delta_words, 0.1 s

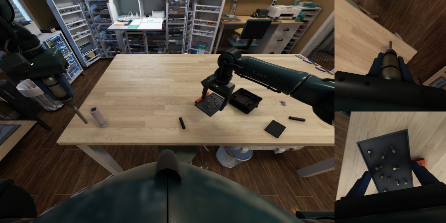R 220 397 418, 0 100 0, -63 0 78, 96. L -320 234 280, 0 100 0, -94 0 -35, 33. Base. Head 0 48. Camera 1272, 0 74 67, 100 0 0

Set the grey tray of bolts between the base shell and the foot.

R up 3 tipaway 0 close 10 L up 1 near 1 close 33 B500469500 E500500
